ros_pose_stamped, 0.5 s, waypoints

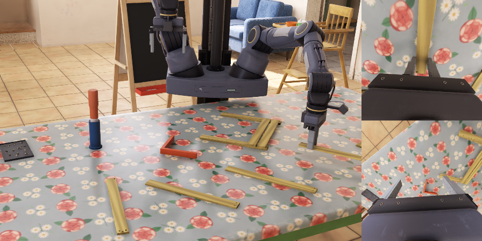R 390 -215 1075, 0 0 -100, 0 100 0, 110. L 660 302 810, 0 1 -100, 86 -51 -1, 30. Base. Camera 2128 -153 1446, -93 0 -36, -1 100 2
right_pose: {position: {x: 0.3896, y: -0.2154, z: 1.0745}, orientation: {x: -0.001, y: -1.000, z: 0.001, w: 0.001}}
right_gripper: {position: 0.1100}
left_pose: {position: {x: 0.6601, y: 0.3018, z: 0.8103}, orientation: {x: -0.868, y: -0.497, z: 0.000, w: 0.003}}
left_gripper: {position: 0.0299}
base: {forward: 0.0000, left: 0.0000, turn_left: 0.000}

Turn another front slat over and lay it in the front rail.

right_pose: {position: {x: 0.3895, y: -0.2152, z: 1.0742}, orientation: {x: -0.001, y: -1.000, z: 0.000, w: 0.001}}
left_pose: {position: {x: 0.6606, y: 0.3032, z: 0.8196}, orientation: {x: -0.868, y: -0.497, z: 0.001, w: 0.004}}
left_gripper: {position: 0.0209}
base: {forward: 0.0001, left: 0.0000, turn_left: 0.000}
